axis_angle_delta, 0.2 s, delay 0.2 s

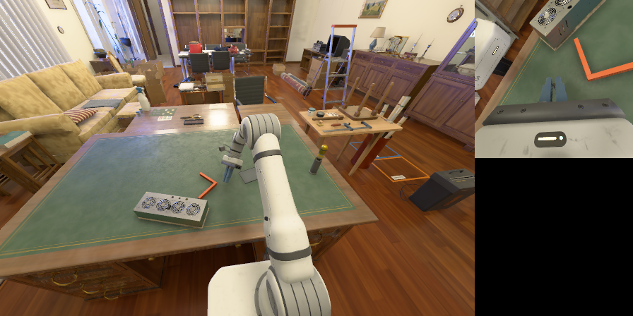R 547 133 82, -63 40 -67, 73 59 -34, 6. Base. Camera 7 140 709, 74 -9 -66, -12 -99 0

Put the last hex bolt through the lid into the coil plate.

position: -3.6 5.4 1.5; rotation: 0.88 0.24 0.40 28.3; gripper: 0.4
base: 0.0 0.0 0.0
